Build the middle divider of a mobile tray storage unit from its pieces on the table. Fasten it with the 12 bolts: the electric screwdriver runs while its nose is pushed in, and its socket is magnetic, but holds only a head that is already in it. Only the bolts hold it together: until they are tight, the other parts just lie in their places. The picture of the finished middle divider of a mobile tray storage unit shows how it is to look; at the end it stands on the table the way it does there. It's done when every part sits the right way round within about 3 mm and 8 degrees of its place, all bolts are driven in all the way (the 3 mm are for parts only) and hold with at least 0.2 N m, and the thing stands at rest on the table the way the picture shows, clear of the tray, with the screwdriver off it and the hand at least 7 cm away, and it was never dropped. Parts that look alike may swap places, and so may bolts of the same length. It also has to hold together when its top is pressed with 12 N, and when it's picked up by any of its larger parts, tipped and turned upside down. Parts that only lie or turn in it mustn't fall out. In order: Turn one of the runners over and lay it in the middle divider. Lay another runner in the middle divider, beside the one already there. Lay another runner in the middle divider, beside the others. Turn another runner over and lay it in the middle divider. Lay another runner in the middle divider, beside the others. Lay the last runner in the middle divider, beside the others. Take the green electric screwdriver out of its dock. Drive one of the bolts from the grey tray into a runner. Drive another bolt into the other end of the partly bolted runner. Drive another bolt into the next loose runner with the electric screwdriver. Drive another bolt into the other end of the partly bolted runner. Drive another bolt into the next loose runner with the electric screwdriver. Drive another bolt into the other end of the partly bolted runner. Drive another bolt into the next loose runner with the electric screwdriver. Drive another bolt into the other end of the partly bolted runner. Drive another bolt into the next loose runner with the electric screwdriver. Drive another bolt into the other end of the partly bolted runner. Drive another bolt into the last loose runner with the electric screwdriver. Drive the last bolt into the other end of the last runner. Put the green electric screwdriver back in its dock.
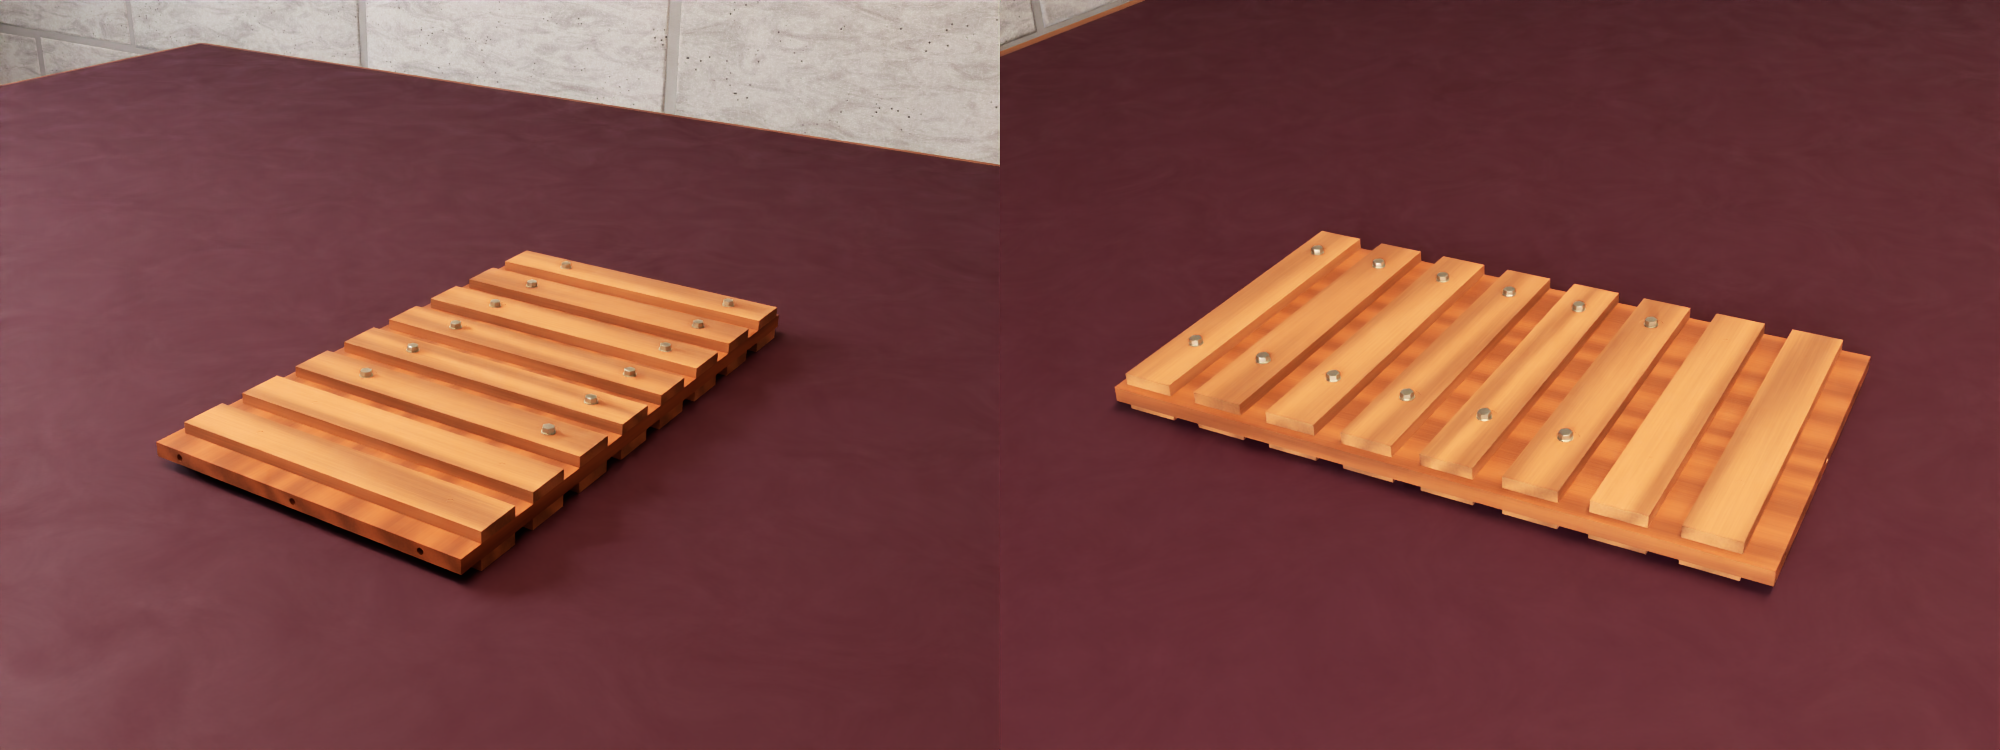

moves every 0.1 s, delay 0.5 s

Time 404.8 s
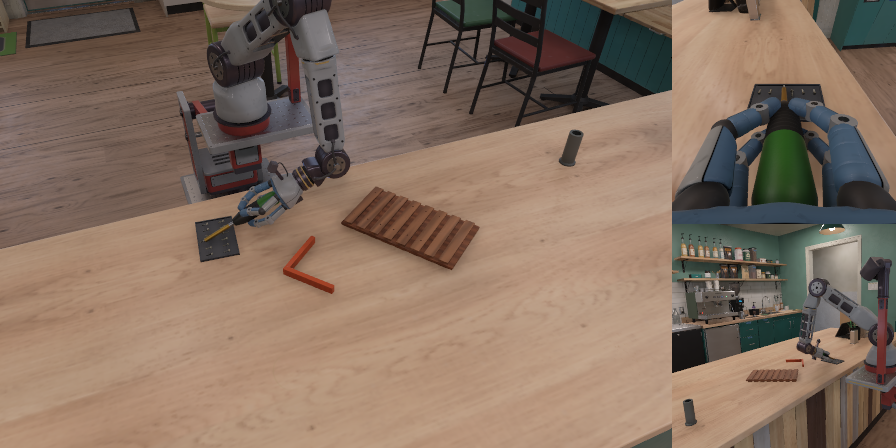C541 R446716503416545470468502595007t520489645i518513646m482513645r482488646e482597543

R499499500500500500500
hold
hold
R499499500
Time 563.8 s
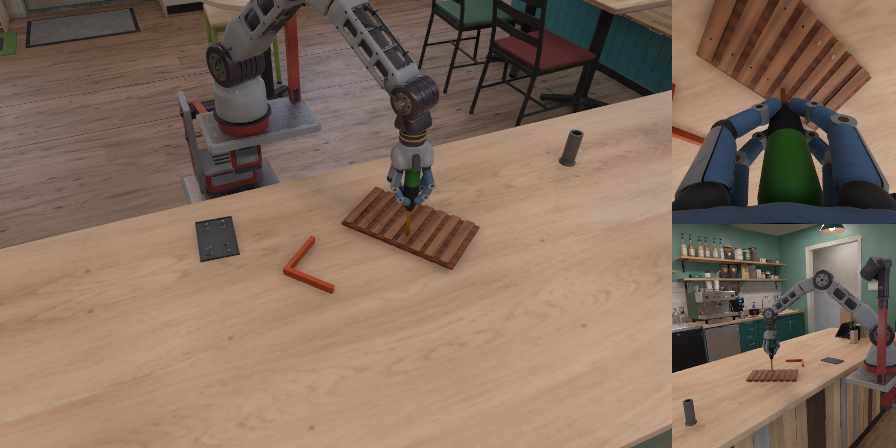C541 R545695496505600498599495511007t520490645i518513646m482513645r482489645e483588556

Ri501480491m501479490r501520490
Ri501480491m501479490r501520490
Ri501480491m501479490r501520490
Ri501480491m501479490r501520490
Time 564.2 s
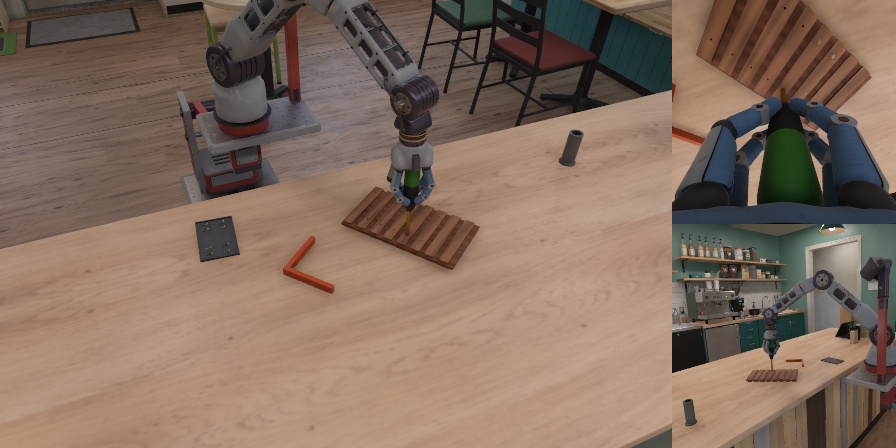C541 R545695496505600498599495510006t520490645i518513646m482513645r482489645e483588556

Ri501480491m501479490r501520490
Ri501480491m501479490r501520490
Ri501480491m501479490r501520490
Ri501480491m501479490r501520490
Ri501480491m501479490r501520490
Ri501480491m501479490r501520490
R499503500i501480491m501479490r501520490
R499499501i501480491m501479490r501520490
R502498501499500503500i501479491m501479490r501520490
R511499502498500509500i501480491m501479490r501520490
R519501503498500515500i501480491m501479490r501521490
R522503504497500518500i501480491m501479490r501521490
R522504503496500518500i501480491m501479490r501521490
R522505503497500517500i501480491m501480490r501521490
R520504503497500516500i501480491m501480490r501521490
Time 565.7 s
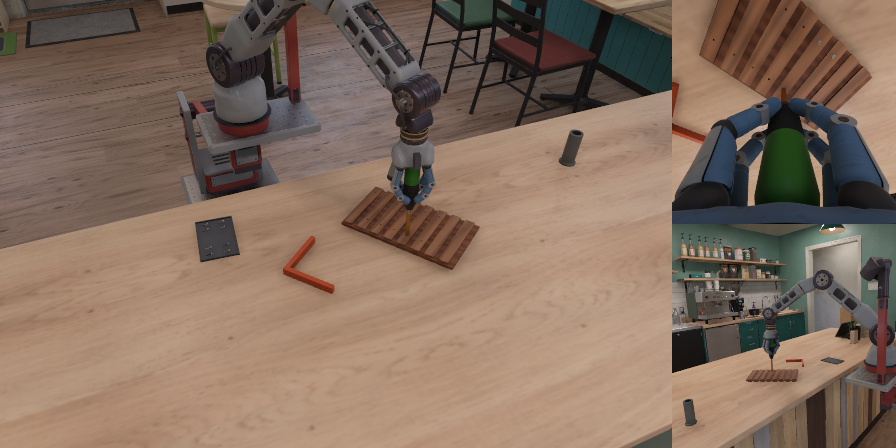C541 R546694496502600497599499510007t520490645i518513646m482512645r482489645e484588556

R515501503497500513500i501480491m501480490r501521490
R509497502498500509500i501479491r501521490
R500492501500498506500i501479490m501479489
R491489499501496504500i501479490m501479489
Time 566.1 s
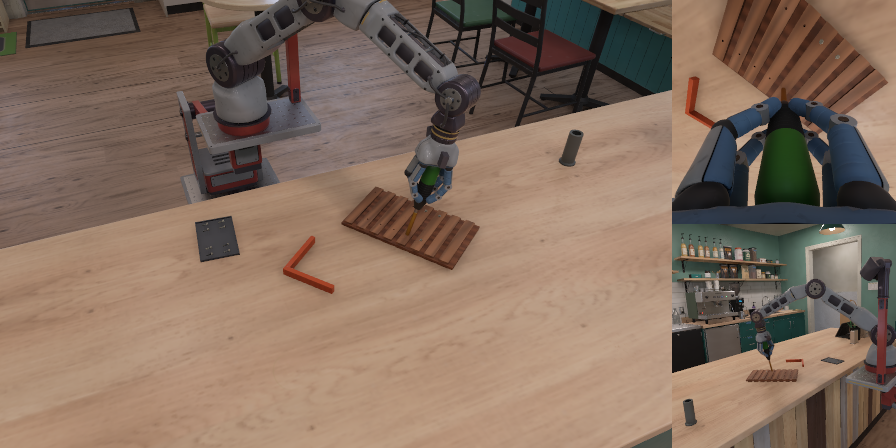C541 R554695497477597493597523510007t520490645i518513646m482512645r482489645e497599556

R482488498502494503500i501479490m501479489
R474491498503492505500i501479490m501479489
R465494497505488507500i501479490m501479489
R459497497508484509500i501479490m501479489
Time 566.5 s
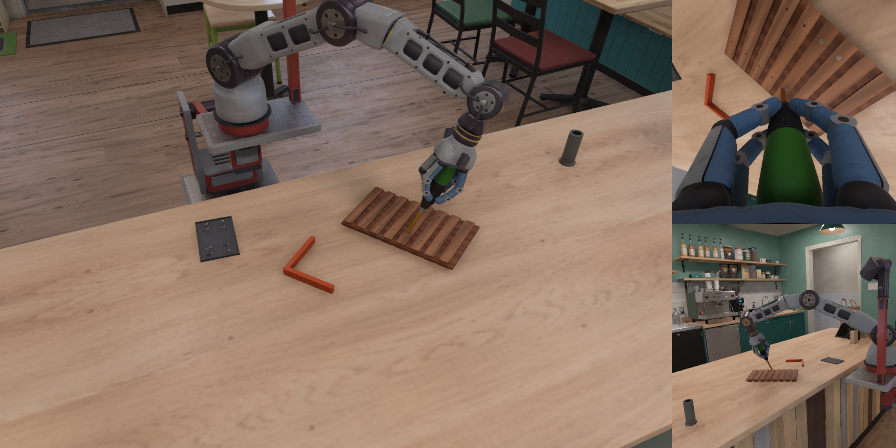C541 R559695498461592491591540509007t520490645i518513646m482513645r482489645e507613556

R454500496510481512500i501479490m501479489r501521490
R452504496512479514500i501479490m501479489
R452507496514478515500i501479490m501479489r501521490
R452508496515478515500i501479490m501479489r501520490
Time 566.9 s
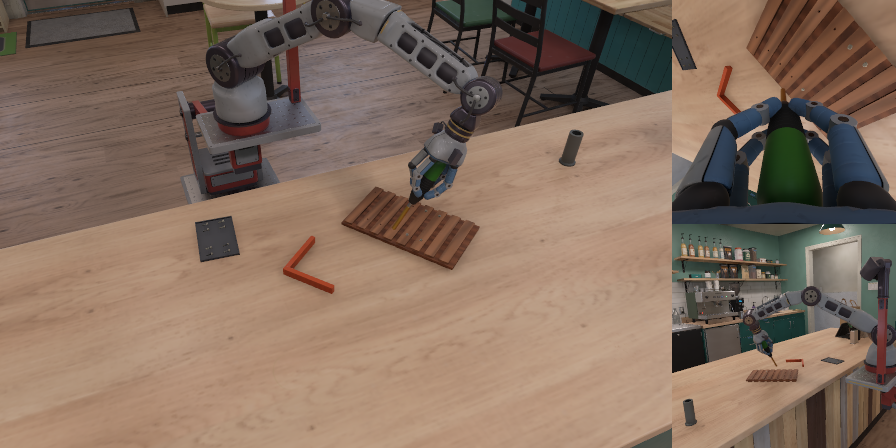C541 R550691498456589490587545520007t520490645i518513646m482513645r482489645e505608556

R453510496516478516500i501479490m501479489r501520490
R453511497517479516500i501479490m501479489r501520490
R453513497519480516500i501479490m501479489r501520490
R453513496519481516500i501479490m501479489r501520490
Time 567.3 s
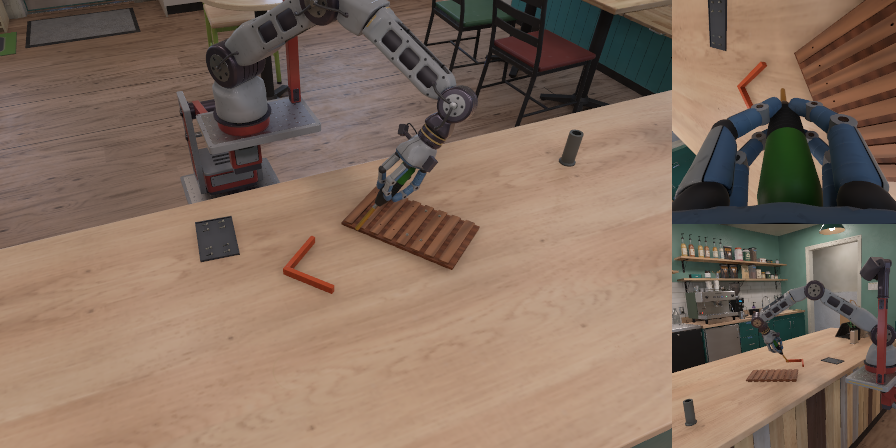C541 R530692496444582488568553551007t520490645i518513646m482513645r482489645e498601556

R453514496519482516500i501479490m501479489r501520490
R453515496519484515500i501479490m501479489r501520490
R453515496519486514500i501479490m501479489r501520490
R453515495517488513500i501479490m501479489r501520490
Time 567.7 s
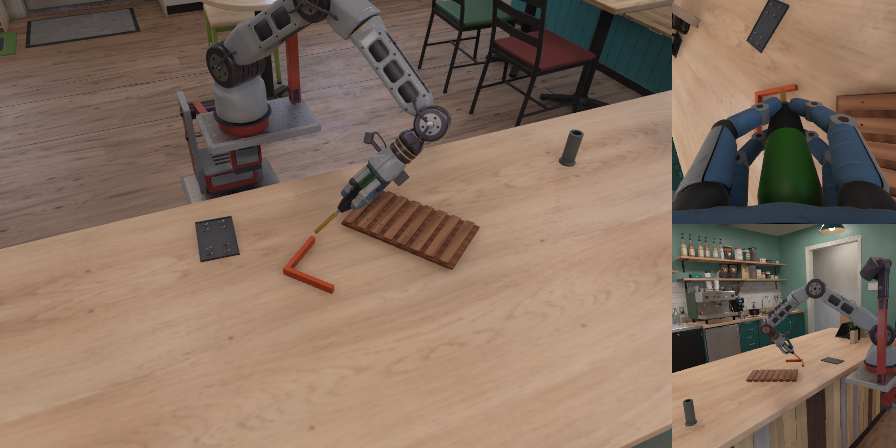C541 R509696494430571487535549580007t520490645i518513646m482513645r482489645e494599554

R455514496515490511500i501479490m501479489r501521490
R460513497513492510500i501479490m501479489r501521490
R466512498510494507500i501479490m501479489r501521490
R474511498507496505500i501479490m501479489r501521490
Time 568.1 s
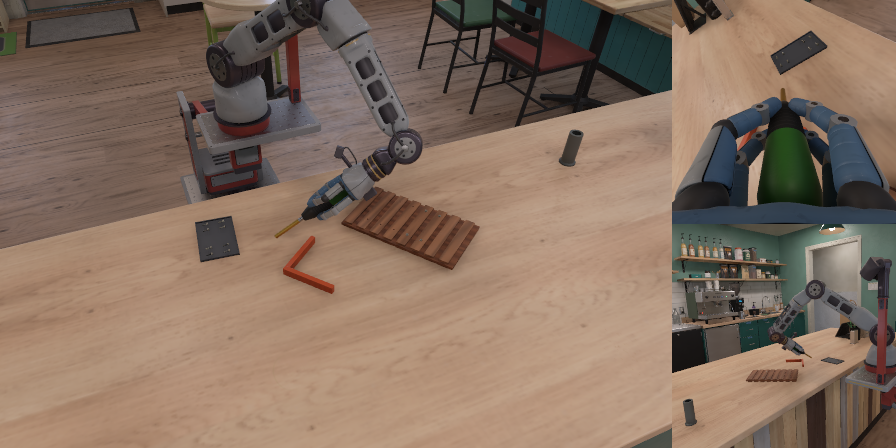C541 R488702492419557486503528596006t520490645i518513646m482513645r482489645e491600549

R482509498504498503500r501521490
R489508499503498502500r501521490
R492507500502499502500i501479490m501479489
R495506500501499501500i501479490m501479489
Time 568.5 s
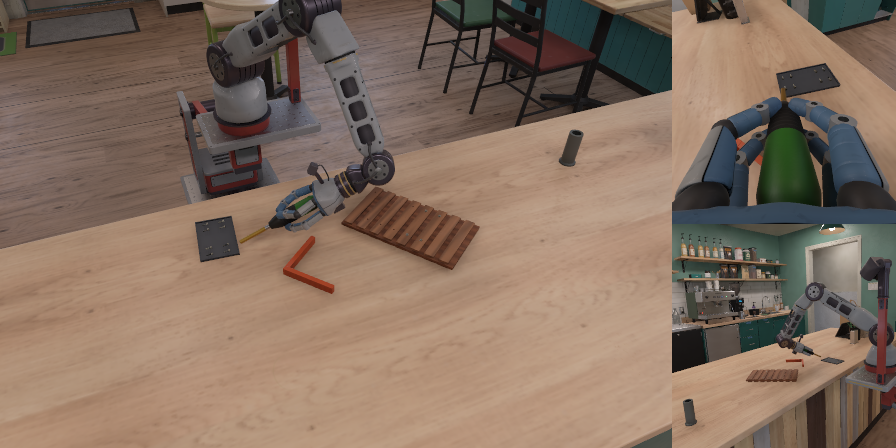C541 R470708490413547485487507599006t520490645i518513646m482513645r482489645e488603543

Ri501479490m501479489
Ri501479490m501479489
Ri501479490m501479489
Ri501479490m501479489
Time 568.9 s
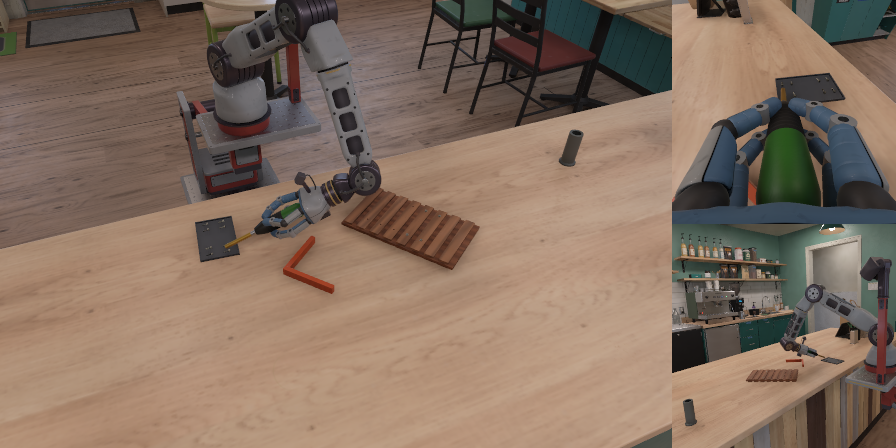C541 R462712489412544485483500599006t520490645i518513646m482512645r482489645e486605539

Ri501479490m501479489
Ri501479490m501479489
R500499500501500500500i501479490m501479489
Ri501479490m501479489
Ri501479490m501479489
Ri501479490m501479489
Ri501479490m501479489
Ri501479490m501479489
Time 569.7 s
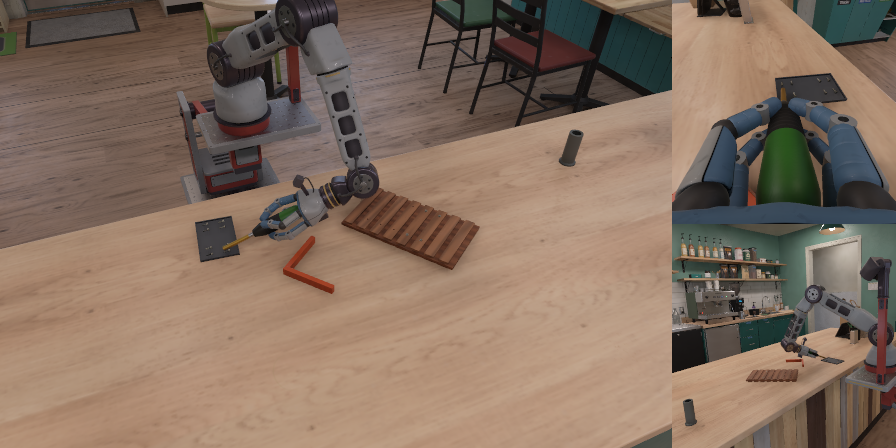C541 R461713489411544485482499598006t520490645i518513646m482512645r482489645e486606538

Ri501479490m501479489
Ri501479490m501479489
Ri501479490m501479489
Ri501479490m501479489
Ri501479490m501479489
Ri501479490m501479489
Ri501479490m501479489
R500500500i501479490m501479489
R498500500500499500500i501479490m501479489
R496500500500497500500i501479490m501479489
R495500500500497499500i501479490m501479489
R495500501500497499500i501479490m501479489
R494500501i501479490m501479489
R495501500i501479490m501479489
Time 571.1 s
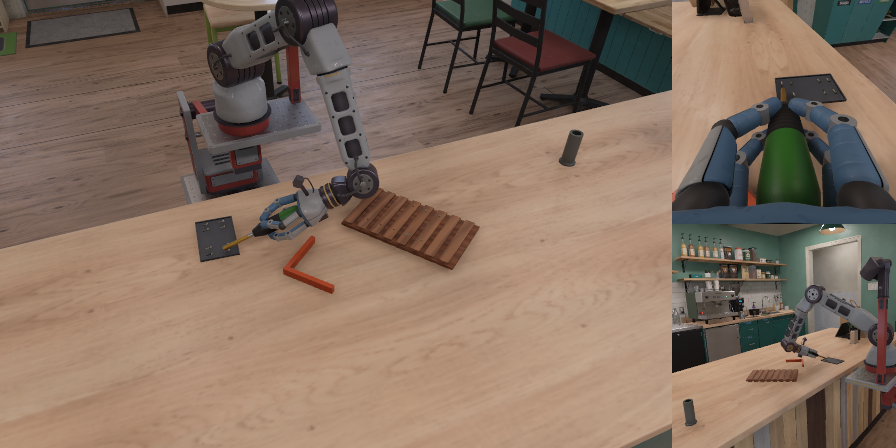C541 R461713489411544485482498598006t520490645i518513646m482512645r482489645e486606538

R495503499i501479490m501479489
R496504499i501479490m501479489
R496504499i501479490m501479489
R496502499i501479490m501479489
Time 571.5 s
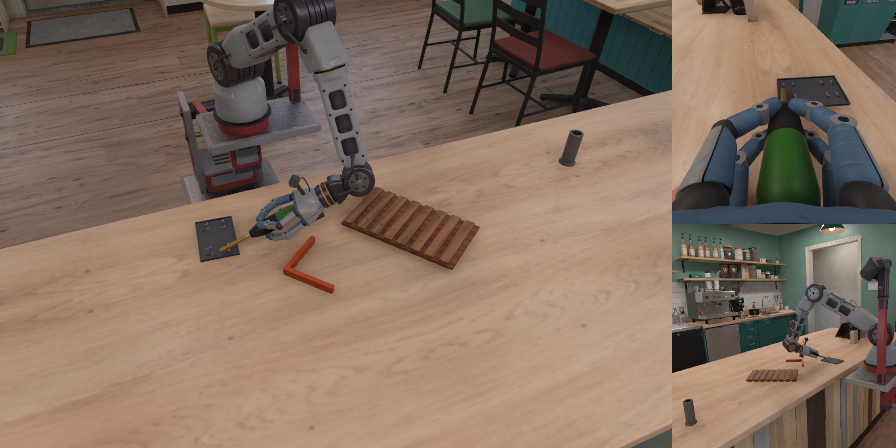C541 R459714489412544481478498598006t520490645i518513646m482512645r482489645e485605539

R496500500i501479490m501479489
R495499500i501479490m501479489
R494500499i501479490m501479489
R494500499i501479490m501479489
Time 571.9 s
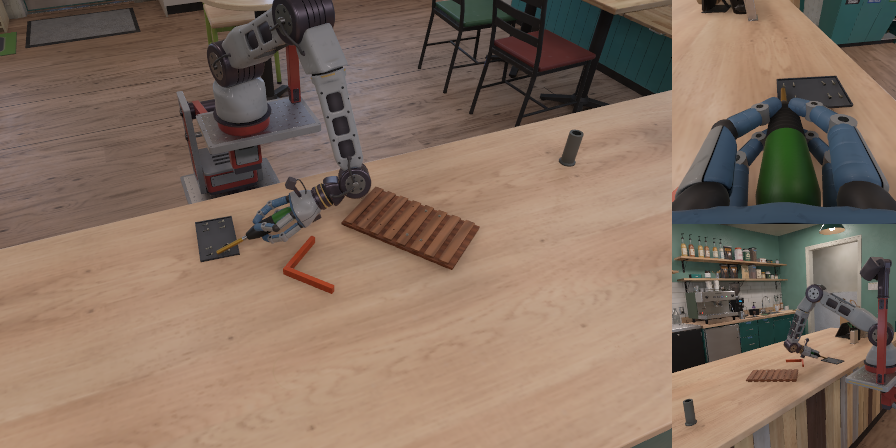C541 R457715489412544481478498598006t520490645i518513646m482512645r482489645e484605538

R495499500i501479490m501479489
R495499501i501479490m501479489
R496500501i501479490m501479489
R497500500i501479490m501479489
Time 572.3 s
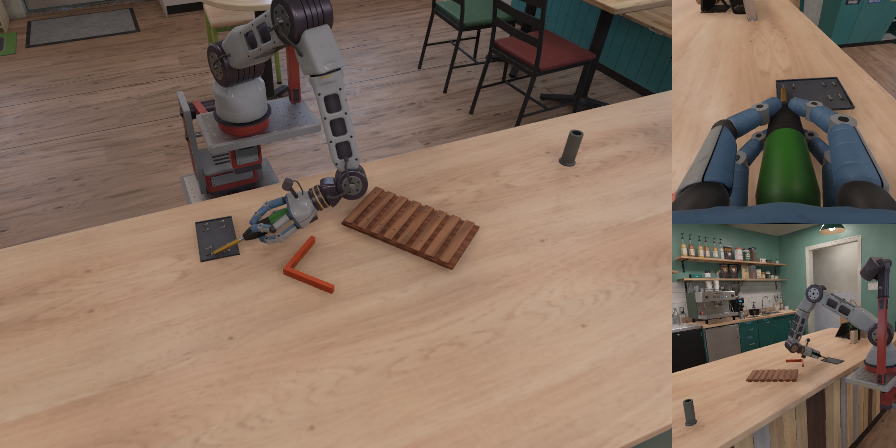C541 R455716489412544481478498598006t520490645i518513646m482512645r482489645e483605537

R497499500i501479490m501479489
R497499500i501479490m501479489
R497500500i501479490m501479489
R497500500i501479490m501479489
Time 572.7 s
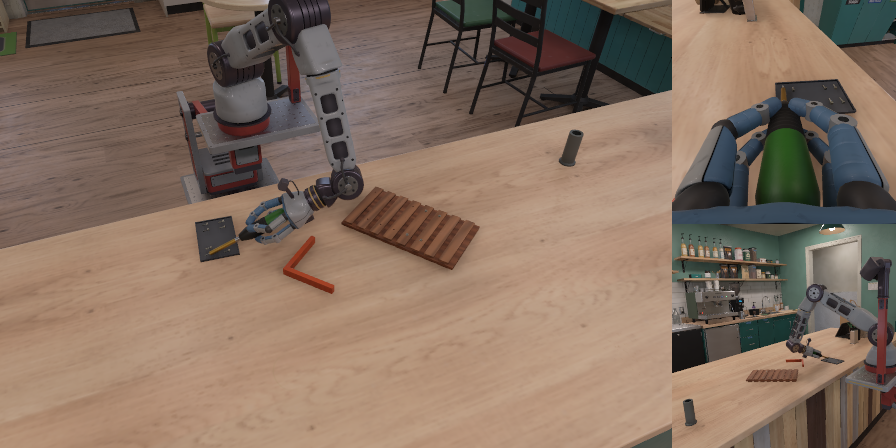C541 R453716489412544481478498598006t520490645i518513646m482512645r482489646e482605537

R497499500i501479490m501479489
R498499499i501479490m501479489
R498499499i501479490m501479489
R500499500i501479490m501479489
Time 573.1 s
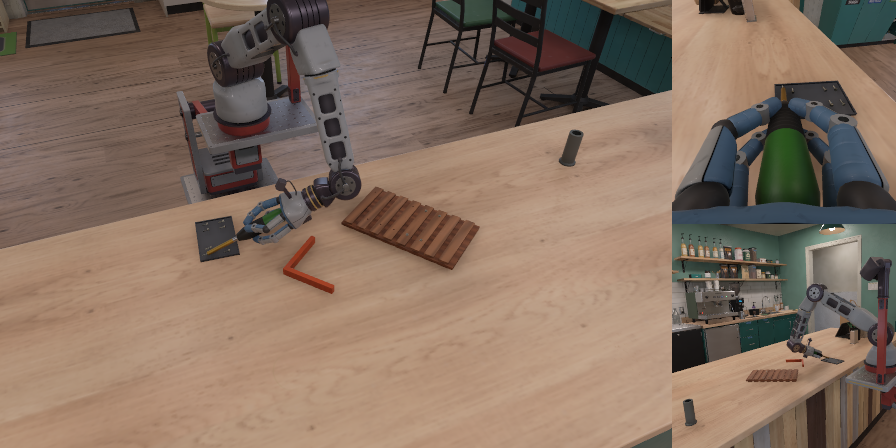C541 R451716489412544481478498598006t520490645i518513646m482512645r482489646e481605536

hold
Ri501479490m501479489
R500500500m501479489
Rm501479489
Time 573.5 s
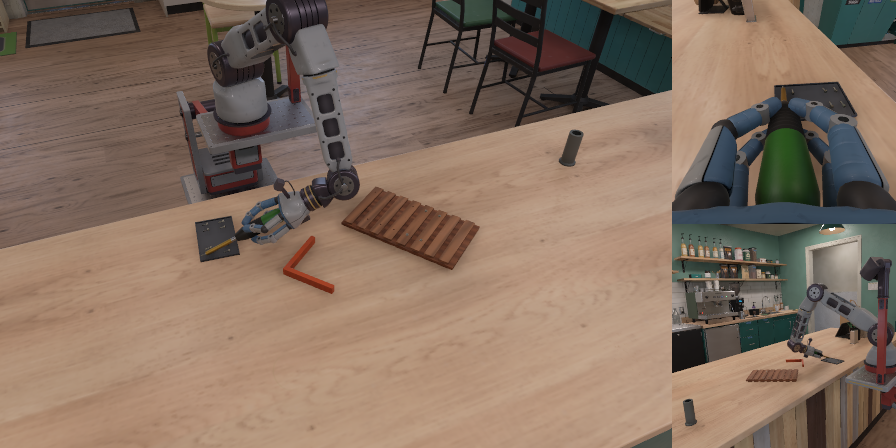C541 R450716488412544481478498598006t520490645i518513646m482512645r482489646e481604536

Rm501479489
Rm501479489
R499498500m501479489
R499497500m501479489r501521489
R499496500
Rm501479489
R501497500
R503496500r501521490
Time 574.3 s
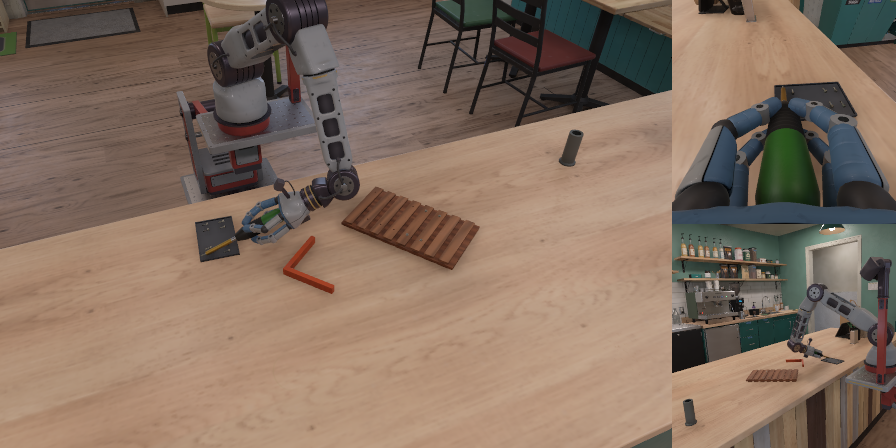C541 R450716489412544481478498598006t520490645i518513646m482512645r482489646e481604536

R506497501
R509498502
R511499503
R511500503m501479489
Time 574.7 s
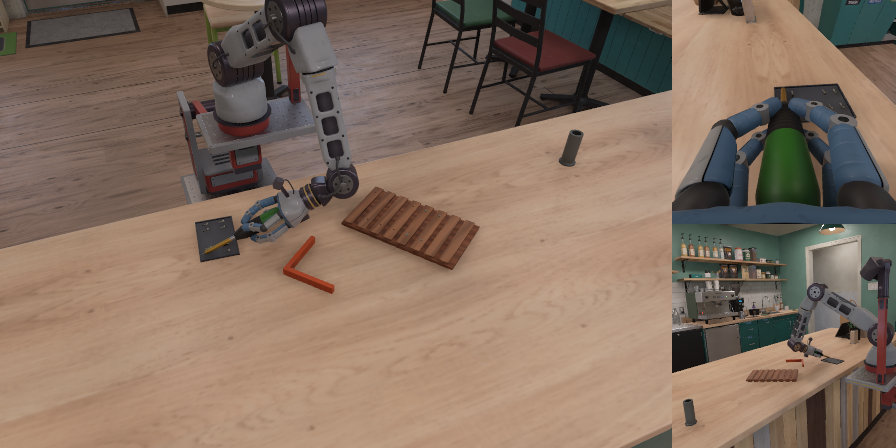C541 R450715489412544481478498598006t520490645i518513646m482512645r482489645e480604536

R507500502m501479489
Rm501479489
hold
hold
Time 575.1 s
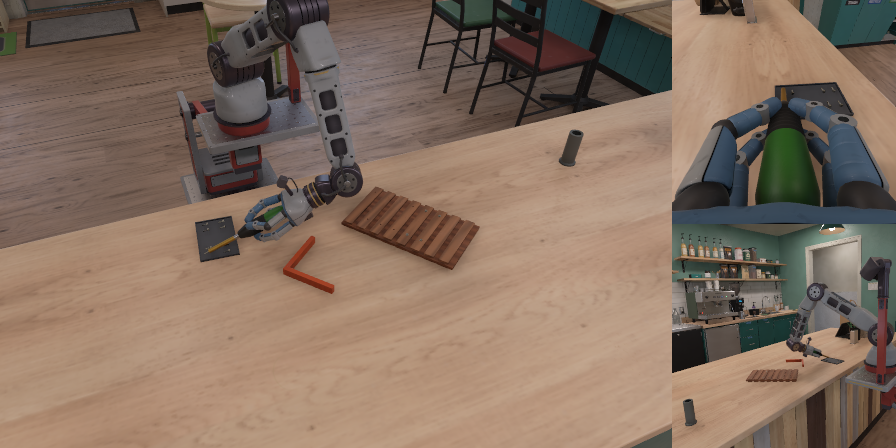C541 R453714489412544481478498598006t520490645i518513646m482512645r482489645e481603537

hold
hold
hold
hold
hold
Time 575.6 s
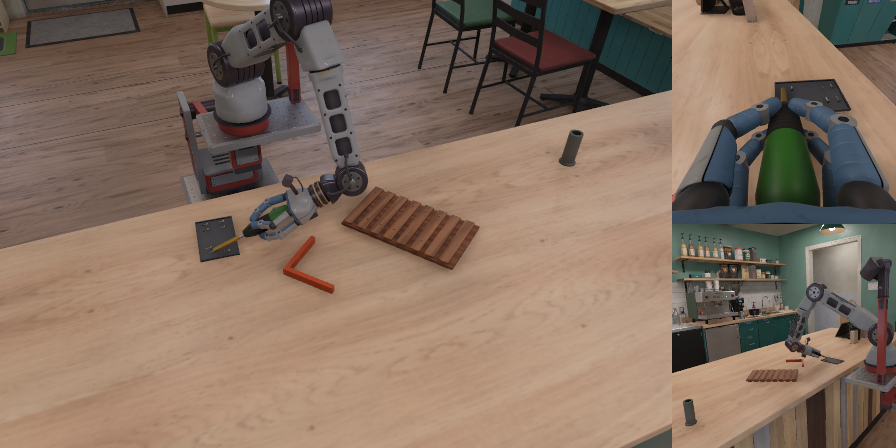C541 R455714490412544481478498598006t520490645i518513646m482512645r482489645e483604538

hold
hold
hold
hold
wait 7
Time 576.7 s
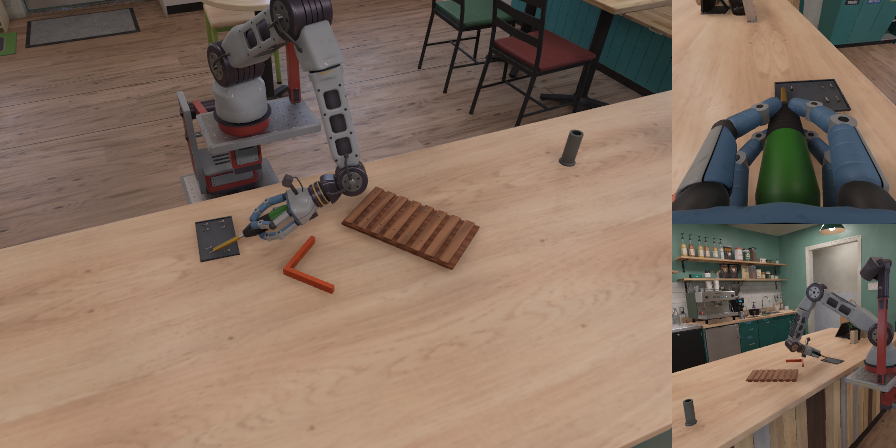C541 R455714490412544481478498598006t520490645i518513646m482512645r482489645e483604538

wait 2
R501498500
R502495500
R503491500
R504487501499500498500
R508484502499500497500
R515482503499501496500
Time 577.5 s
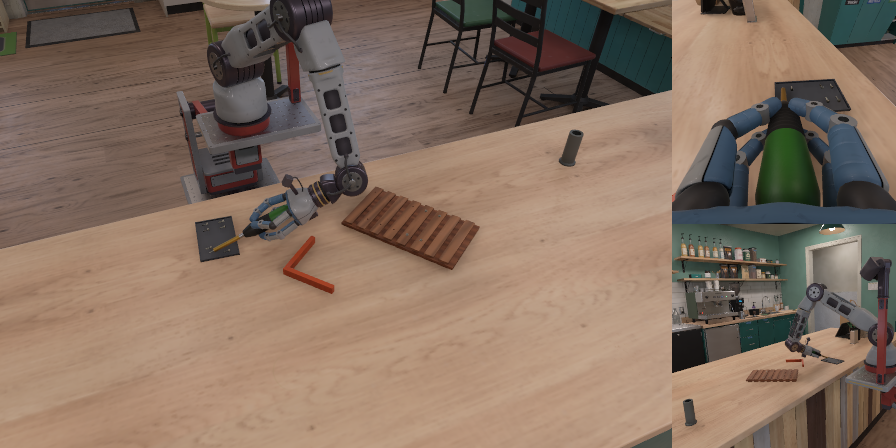C541 R455714490412544481478498598006t520490645i518513646m482512645r482489645e483604538

R524480503499502493500
R532478504498503490500
R539477504497504488500
R542477504497505486500
